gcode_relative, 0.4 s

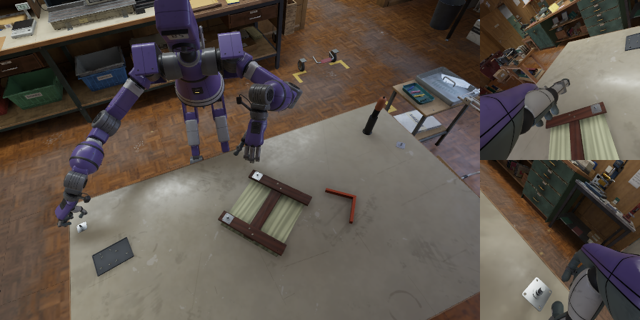R 607 -578 30, 0 -1 -100, 54 -84 1, 21, tips 16 21 106, 17 71 108, 7 44 74, -10 40 66. L 561 210 294, 0 0 -100, -94 34 1, 0, tips 65 -96 80, 23 -81 105, 5 -84 111, -13 -79 106. Base. Camera 1230 124 1119, -61 3 -79, 12 99 -5

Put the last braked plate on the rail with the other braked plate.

T1 G91 G1 X-8.4 Y-7.9 Z8.0 A-0.1 B0.2 C1.1 S8.5
T1 M100 (thumb) 0.3 6.0 -1.5
T1 M100 (index) 0.5 -5.4 -1.5
T1 M100 (middle) 0.0 0.1 -4.2
T1 M100 (ring) 0.0 0.2 -4.5
